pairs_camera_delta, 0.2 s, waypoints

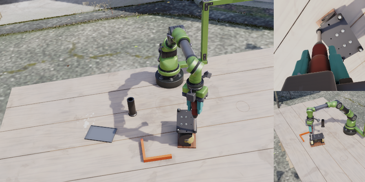R 250 76 1381, 11 77 63, -83 -28 49, 35. Camera 1210, -11 -76 -64

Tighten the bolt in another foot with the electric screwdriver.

position x=-1 y=-3 z=-1 rotation rx=+0.4 ry=+0.0 rz=+0.0 grip=-34
